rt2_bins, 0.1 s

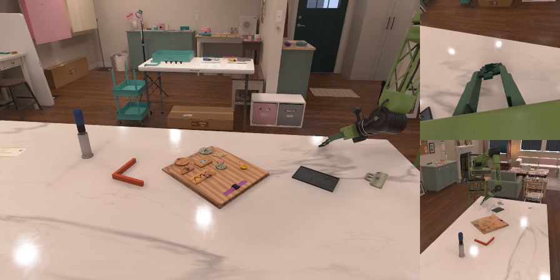R 879 -33 72, 5 -78 -62, -100 -6 0, 38. Base. Camera 1780 726 593, -35 -82 -45, -92 39 0

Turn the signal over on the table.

0 128 132 125 132 128 128 171 128 128 128
